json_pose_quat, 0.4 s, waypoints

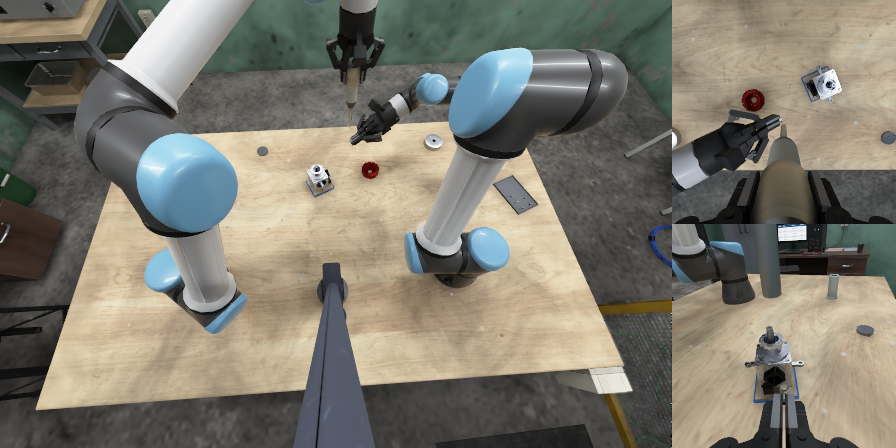R 500 -115 157, -35 84 -42, 93 35 -7, 2. L 488 -85 408, 0 0 -100, 0 100 0, 37. Camera -103 -4 839, 38 -2 -92, -6 -100 0
{"right": {"position": [0.500, -0.115, 0.157], "rotation": [0.460, -0.494, -0.682, -0.281], "gripper": 0.002}, "left": {"position": [0.488, -0.085, 0.408], "rotation": [0.002, 0.001, 1.000, 0.002], "gripper": 0.037}}

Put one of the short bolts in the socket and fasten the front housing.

{"right": {"position": [0.502, -0.129, 0.184], "rotation": [0.564, -0.394, -0.644, -0.336], "gripper": 0.000}, "left": {"position": [0.493, -0.108, 0.413], "rotation": [0.002, 0.002, 1.000, 0.000], "gripper": 0.028}}
